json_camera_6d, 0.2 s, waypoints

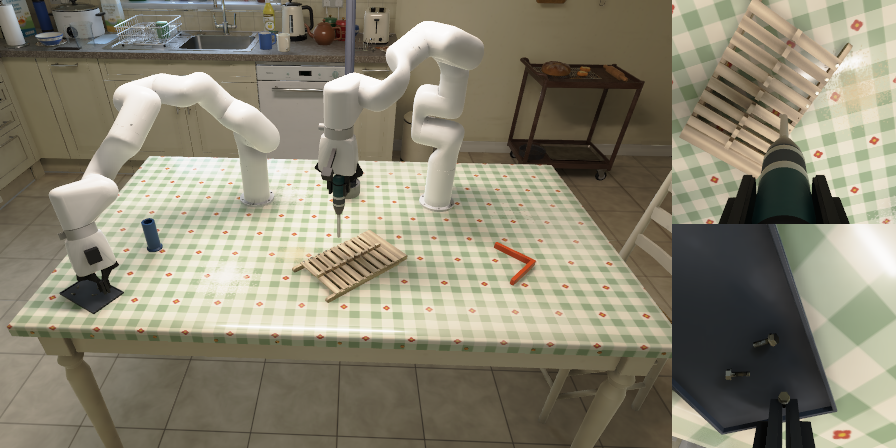R -633 165 1254, 18 92 36, 77 -36 52, 2. L 8 -106 1264, 0 82 57, -95 -18 26, 34. Camera 891, 1 -82 -57
{"right": {"position": [-0.633, 0.165, 1.254], "rotation": [-0.607, -0.181, 0.774, 0.774, -0.356, 0.524], "gripper": 0.002}, "left": {"position": [0.008, -0.106, 1.264], "rotation": [-0.312, 0.539, -0.782, -0.950, -0.175, 0.258], "gripper": 0.034}}

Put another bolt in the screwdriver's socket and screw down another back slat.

{"right": {"position": [-0.627, 0.147, 1.244], "rotation": [-0.670, -0.222, 0.708, 0.728, -0.382, 0.570], "gripper": 0.000}, "left": {"position": [0.008, -0.107, 1.263], "rotation": [-0.312, 0.538, -0.783, -0.950, -0.175, 0.258], "gripper": 0.000}}
